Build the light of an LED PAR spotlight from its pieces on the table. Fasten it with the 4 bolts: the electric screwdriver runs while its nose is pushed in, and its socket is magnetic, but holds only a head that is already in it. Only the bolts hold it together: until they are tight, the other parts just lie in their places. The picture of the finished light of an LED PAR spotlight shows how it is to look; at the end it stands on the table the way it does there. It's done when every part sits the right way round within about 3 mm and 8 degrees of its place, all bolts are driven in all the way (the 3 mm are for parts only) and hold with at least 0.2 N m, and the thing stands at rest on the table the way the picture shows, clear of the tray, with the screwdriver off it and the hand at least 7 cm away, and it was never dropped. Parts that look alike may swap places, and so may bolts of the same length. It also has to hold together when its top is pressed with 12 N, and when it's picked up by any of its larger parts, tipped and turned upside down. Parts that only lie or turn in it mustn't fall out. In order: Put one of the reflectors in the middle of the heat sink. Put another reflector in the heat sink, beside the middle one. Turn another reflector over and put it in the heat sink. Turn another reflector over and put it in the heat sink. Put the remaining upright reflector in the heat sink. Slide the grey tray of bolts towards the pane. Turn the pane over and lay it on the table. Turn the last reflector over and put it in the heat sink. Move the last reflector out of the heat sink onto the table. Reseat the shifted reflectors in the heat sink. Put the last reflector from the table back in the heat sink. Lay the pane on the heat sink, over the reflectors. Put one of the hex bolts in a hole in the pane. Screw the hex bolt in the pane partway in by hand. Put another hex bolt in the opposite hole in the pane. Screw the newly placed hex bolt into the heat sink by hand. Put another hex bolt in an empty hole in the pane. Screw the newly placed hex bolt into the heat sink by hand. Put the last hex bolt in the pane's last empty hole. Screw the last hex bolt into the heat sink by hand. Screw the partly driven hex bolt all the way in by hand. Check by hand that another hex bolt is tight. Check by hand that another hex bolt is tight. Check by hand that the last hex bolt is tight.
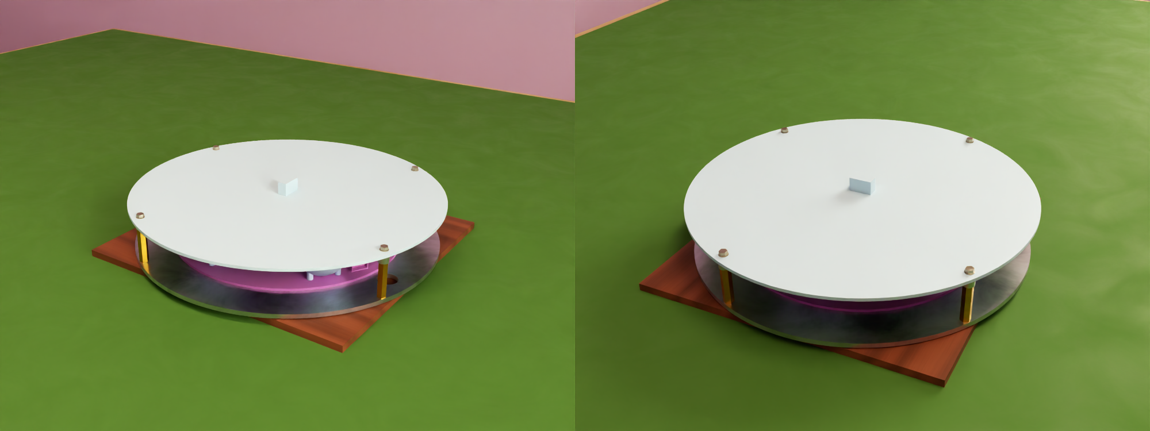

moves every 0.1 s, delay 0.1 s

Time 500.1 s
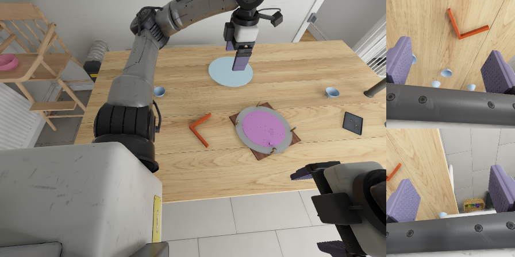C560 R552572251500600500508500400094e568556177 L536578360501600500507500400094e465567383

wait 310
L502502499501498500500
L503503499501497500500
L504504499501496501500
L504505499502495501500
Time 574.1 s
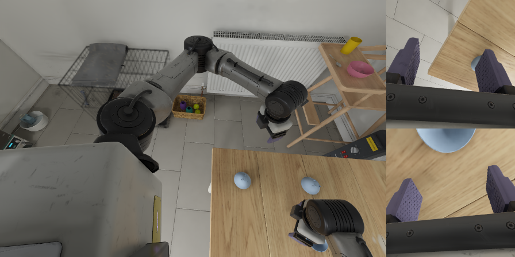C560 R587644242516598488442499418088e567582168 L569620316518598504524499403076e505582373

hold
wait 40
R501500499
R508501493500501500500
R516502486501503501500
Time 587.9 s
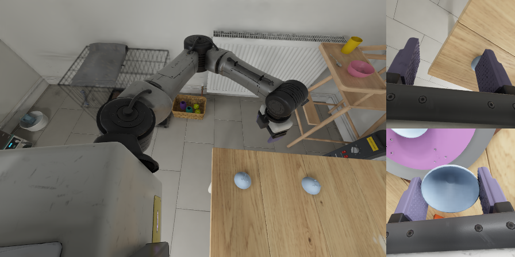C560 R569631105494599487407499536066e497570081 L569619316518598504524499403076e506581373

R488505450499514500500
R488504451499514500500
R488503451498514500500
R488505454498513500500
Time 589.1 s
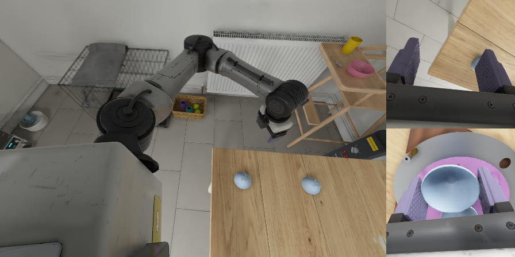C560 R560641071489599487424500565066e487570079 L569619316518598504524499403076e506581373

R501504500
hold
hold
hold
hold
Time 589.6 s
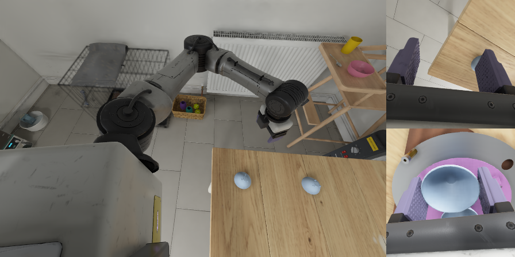C560 R560642071489599487424500565066e488570079 L569619316518598504524499403076e506581373

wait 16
R500501501498500503500
R500504501494500506500
R500507502492500507500
R500510502492499506500
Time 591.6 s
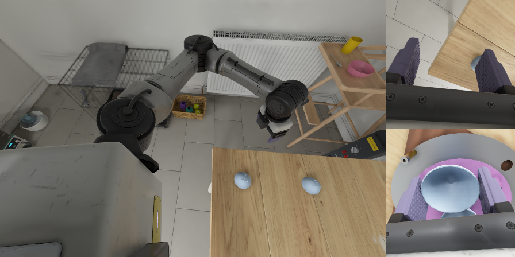C560 R561644071484597482424499565066e491571080 L569619315518598504524499403076e506582373

R500509501495499505500
R500507500
R500504499
R499503499
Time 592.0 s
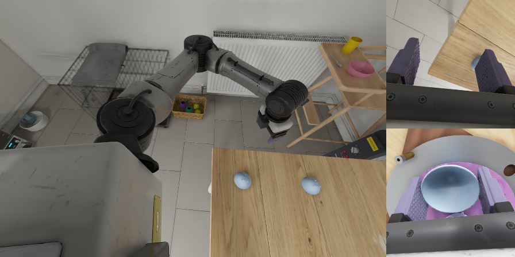C560 R560647072479595476423499564066e494573081 L569619316518598504524499403076e506581373

R499502501
hold
R500502501
R502502500
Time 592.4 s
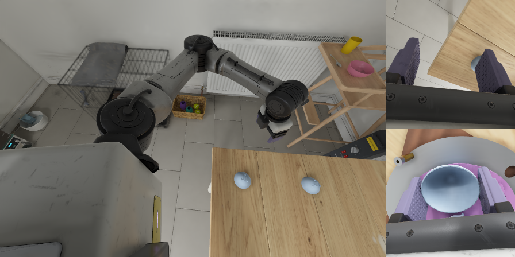C560 R560647072479595476423499564066e494573081 L569619315518598504524499403076e506582374

R501502501
R500502502
R500503503
R502503502
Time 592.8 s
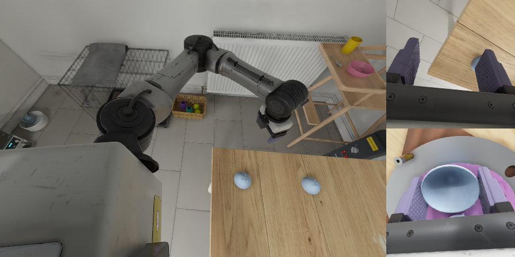C560 R561647072479595476423499564066e494573081 L569619315518598504524499403076e506581374

R501503502
R500503503
R500503503500500499500
R501503502
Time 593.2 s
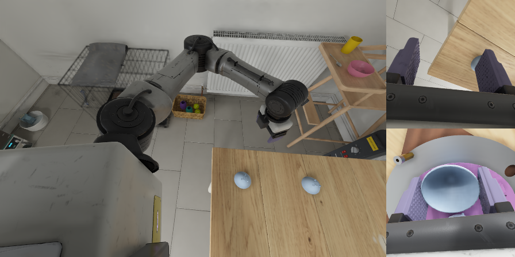C560 R561647072479595476423499564066e494573081 L569619315518598504524499403076e505582374

R500502500501500500500
R499502501502500499500
R499502500503500497500
R498502499505500496500
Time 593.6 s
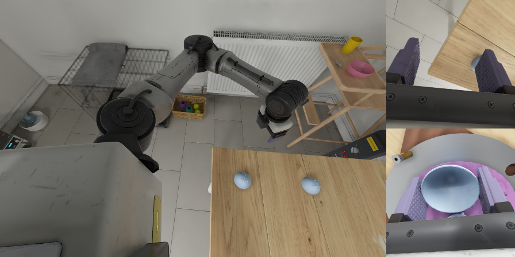C560 R561648072480595477424500564066e494572081 L569619315518598504524499403076e505581373

R498502499506499495500
R499503499506499495500
R499503499505498496500
R499502499505497497500
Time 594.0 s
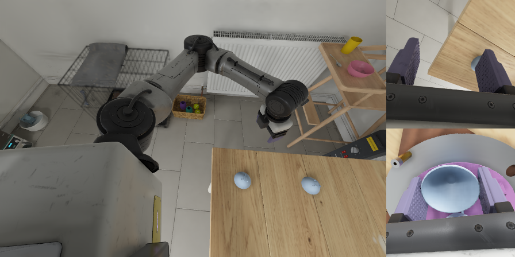C560 R561648072487598485423500564066e490572080 L569619315518598504524499403076e506581374

R499502499503500497500
R498503500502505498500
R499502500501503499500
R500503500500497500500
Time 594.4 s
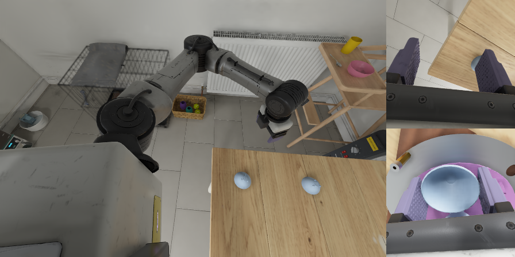C560 R560648072491599490425500566066e489571080 L569619315518598504524499403076e505582373

hold
R499503500500501501500
hold
R499503500499500501500
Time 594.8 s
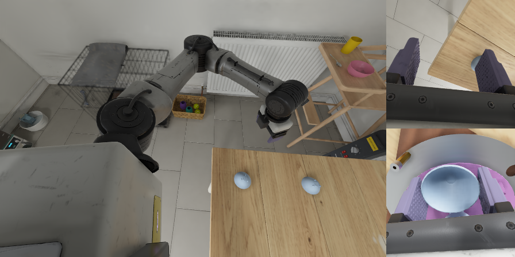C560 R560648072490599489424499565066e489571080 L569619315518598504524499403076e505582373

hold
hold
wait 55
R499503500500500501514
R499503500500500501510
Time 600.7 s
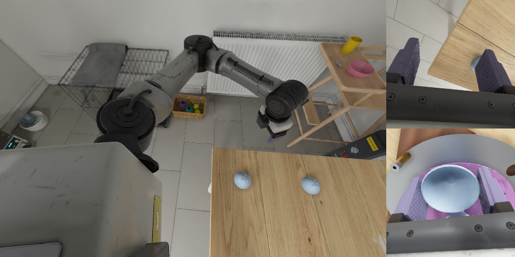C560 R560648072490599488423500564066e489571080 L569619315518598504524499403076e505581373

hold
hold
hold
hold
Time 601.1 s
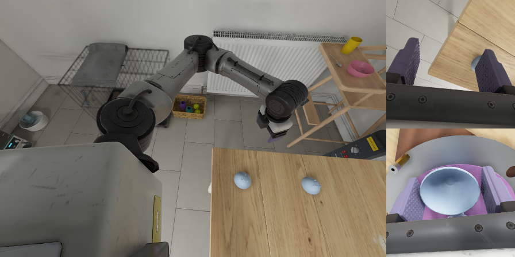C560 R560649072489599488423499564076e490571080 L569619316518598504524499403076e506581373

L501500499500500500512
R500498500 L504503495500501500500
R500496500 L510508489500503500500
R501494499 L517514480500505499500
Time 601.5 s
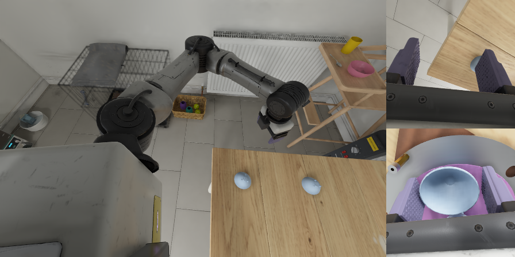C560 R560648072489599488423499564076e490571080 L571621313518598504523499403078e508583372

R501493499 L522517473500507499500
R501492500 L525519468500508499500
R500492500 L526520468500508499500
R500491500 L526521468500508499500
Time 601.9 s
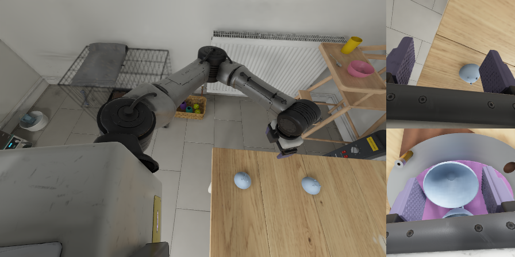C560 R560645071489599488423499564076e489571080 L581628301519598502512499401088e520589363

R500489500 L527521467500508499500
R500489500 L528520467500508499500
R500490500 L528519467500508499500
R500492501 L528519468500508499500
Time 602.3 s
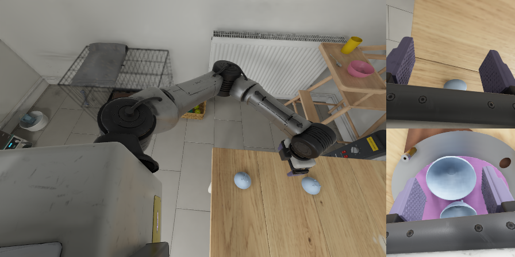C560 R560641071489599488423499564076e487570079 L592637288520598499501499400088e531594351

R500493501 L527518469500508499500
R500494500 L523515474500507498500
R500494500 L517511480500505498500e513502481
L509506490
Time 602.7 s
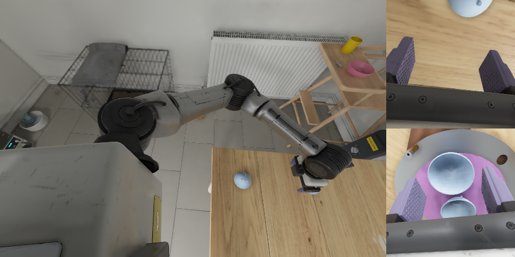C560 R560638072489599488423499564076e487570079 L602643276522598498491500400088e539598340

L504502496500501500500
hold
hold
hold
hold
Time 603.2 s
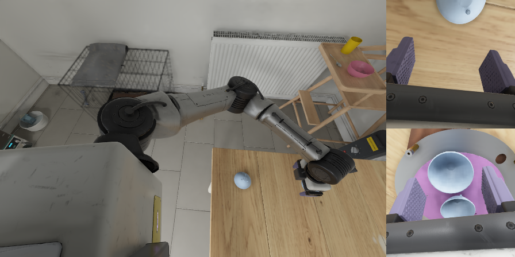C560 R560638072489599488423499564076e487570079 L603644275522598497490500400088e540598339

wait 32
L502500500500500501500
L510501499500500504500
L520502497501500507500
L530504495502500511500
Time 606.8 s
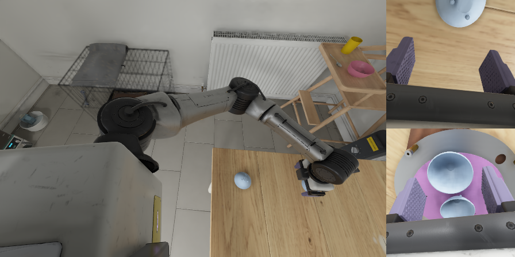C560 R560638072489599488423499564076e487570079 L607645275517599498490499400088e543597335

L533507494501500513500
L526514495501500510500
L516519497501500506500
R499500500 L506520499
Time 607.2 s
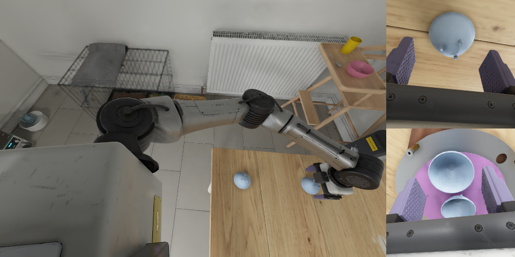C560 R561638072489599488423499564076e487570079 L617650273502600499490500400088e550597320

L502517500
L500512501500500500500
L500508501
L500505500
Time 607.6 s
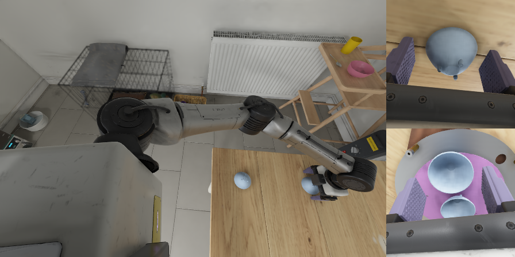C560 R560638072489599488423499564076e487570079 L618655273501600499490500400088e550599318

L500505500
L500504500
L500503500
hold
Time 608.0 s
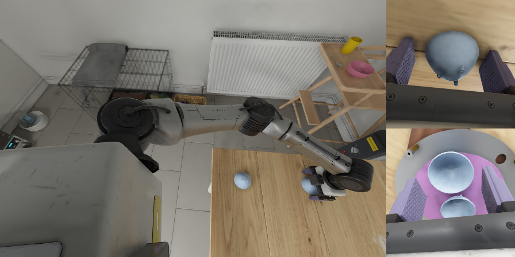C560 R560638072489599488423499564076e487570079 L618656273501600500490500400088e550600318

L500502499500500500475
hold
hold
hold
hold
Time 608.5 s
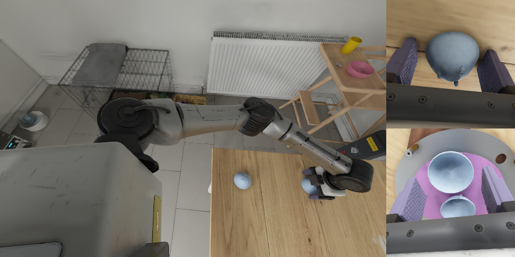C560 R560638072489599488423499564076e487570079 L618657273501600500491500400073e550600318

hold
hold
hold
L499501499499500500495
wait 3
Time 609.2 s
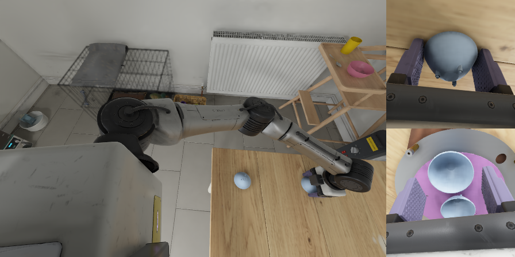C560 R560638072489599488423499564076e487570079 L618656273501600500490500400066e550600318

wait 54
Re501496500
hold
L500502499500500500500
hold
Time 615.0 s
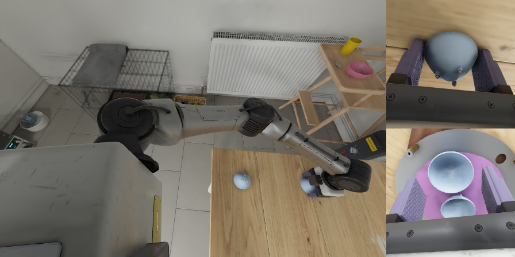C560 R560639072489599488423499564076e487570079 L618658273501600500490500400066e550600317

hold
hold
Re501495500
Le500501502
Re501495500
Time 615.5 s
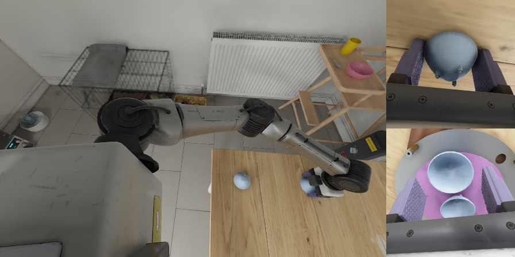C560 R560639072489599488423499564076e487570079 L618658273501600500491500400066e550600317

Le500504503
Re502491500
R500503500500500500512 Le500504502
R500495501501498498500e501483500 L499499500
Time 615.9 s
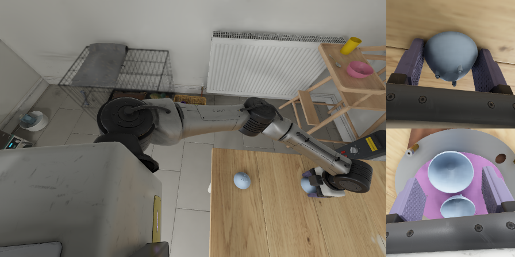C560 R560638071489599488423499564076e487569079 L618658273502600500490500400066e550600317

R502489504503495496500 L499495500e501502504
R504471507505490492500e492461501 L500489500
R505462512507486489500 L499486498
R506447512508485487500 L500476497498500501500
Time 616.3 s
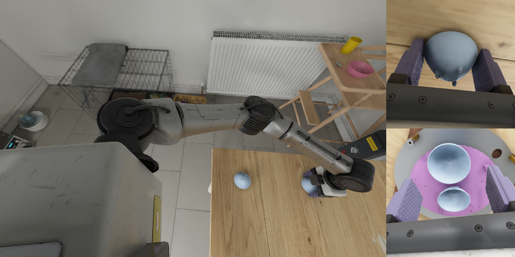C560 R561629074499600493417503555088e484556080 L618654273501600500490500400066e550598319

R505450512509484487500 L498477493497500502500
R503448512509484487500 L496477489496499503500
R503447512508484487500 L495480484494499504500
R503447511508484487500 L494482479492499505500
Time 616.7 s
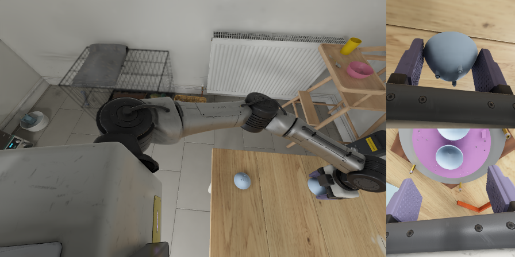C560 R563607079518598507408514536088e475543082 L616645268497600493491493401066e551596318

R503448512509484488500 L493484476492499506500
R504448513509484488500 L492485475491499506500
R505448512509484487500 L492486475491499506500
R505448512508484487500 L492486476491499506500
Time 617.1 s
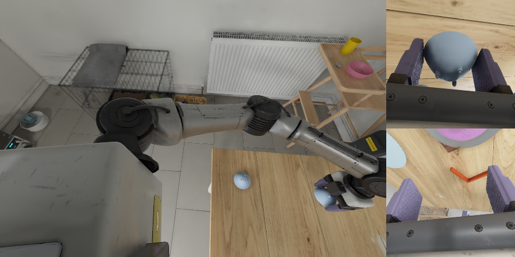C560 R564585084532592524406528516088e469542082 L613638258489598481494480402066e552596315

R504448513508484487500 L492486475491499507500
R504450517508484486500 L493486476491499507500
R504453522508484485500 L494485476491499506500
R506465532506485483500 L493486476491499506500
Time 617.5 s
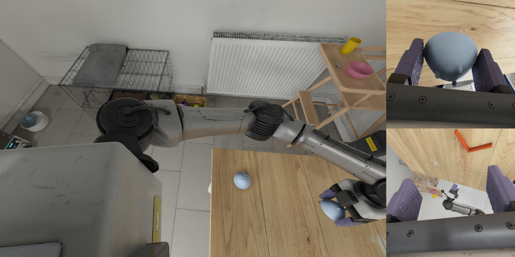C560 R566564091541580542411546499088e468546082 L610632248481593469498468405066e553596311

R509479542504487480500 L492485476491499506500
R511491551503490479500 L491485475491499506500
R511496553503491479500 L493485475491499506500
R512498553502492479500 L494485475490500507500e504500489
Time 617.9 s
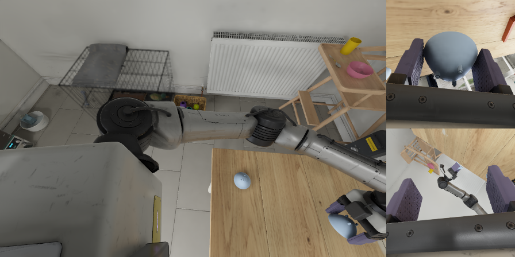C560 R570558110555564553430570488088e466549081 L607626238473586457502456410066e554597306

R512500552502492480500 L493485475491500507500
R511500552502492480500 L493484476491499506500
R511498552502492479500 L492483475491499506500
R510497553502492479500 L493485475491499507500
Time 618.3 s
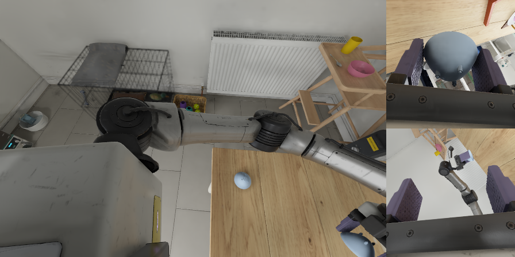C560 R574556131565546561455587483088e469554080 L604618227466577446508445417066e555596301

R509497554502492480500 L493486475491499507500
R509498554502492480500 L493485475491499506500
R509500554502492479500 L493485475491499506500
R509505550502493478500 L494485477491499507500
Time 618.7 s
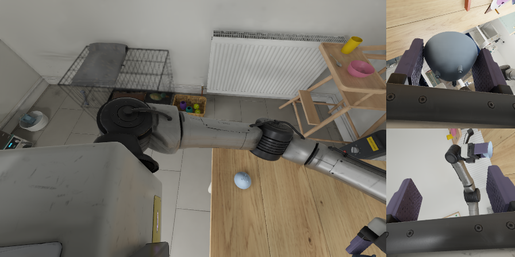C560 R578555153567525570484597481088e480560079 L601612217460566436514436425066e555597295

R508514546501494477500 L493486477491500507500
R505517534501497481500 L494488481493500505500
R502513519501499488500 L495493488496500503500
R501509508501500494500 L498496494498499502500
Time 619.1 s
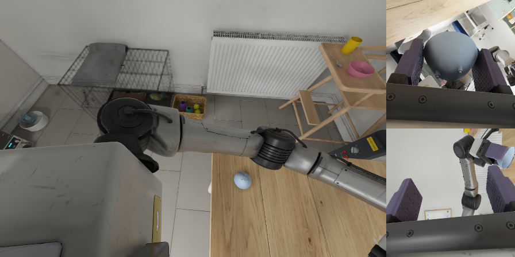C560 R581561168568506573511598482088e490567080 L598607209455556430520430431066e555598290

R501508503500500496500 L498497496498500501500
R501509503500500496500 L499497496498500501500
R500509503500500496500 L499498496
R500509505500500496500 L499498496499500501500
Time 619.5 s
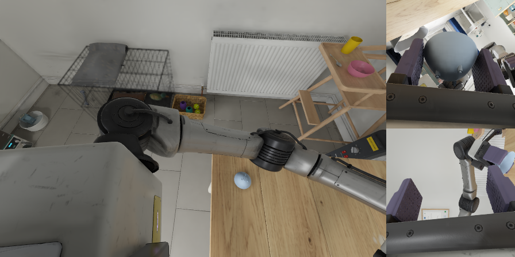C560 R581564169568502574517597482088e490568080 L598606208455554429521429433066e555598289

R500508505500501496500 L498497496498500501500
R500508504500501496500 L498497496e500499499
R500508504500501496500e503514501 L498497497498500502500
R500506503501502495500e502517502 L500495496e499494498
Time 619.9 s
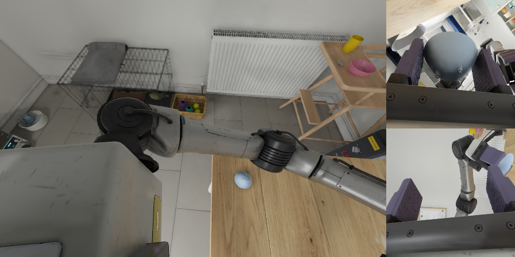C560 R581566171567498574522596482088e492571080 L597603206454551428522428435066e555597288

R501518506501502492500 L498498493497499503500
R503531510501503485500 L495488486494499504500
R506550514502503480500 L494490480493500506500
R504548517502503477500 L493485479492500506500
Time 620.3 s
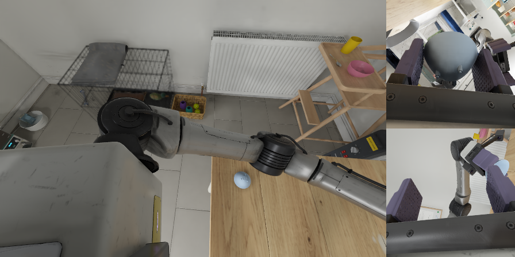C560 R582579175568485572539591482088e494598085 L596601201451543424527425440066e555599285

R504544518501503477500 L494485479492499506500
R505543519501503479500 L495487481493499505500
R507535521500502483500 L495490486494499504500
R511518522500501489500 L497492489496499503500
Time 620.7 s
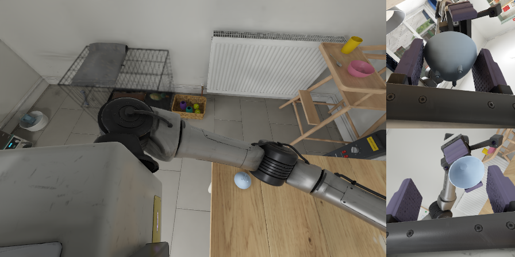C560 R585596182563465569563575481088e492630103 L593596193449532420533421448066e554600279

R511504517500500494500 L498495492497500502500
R507499509
hold
hold
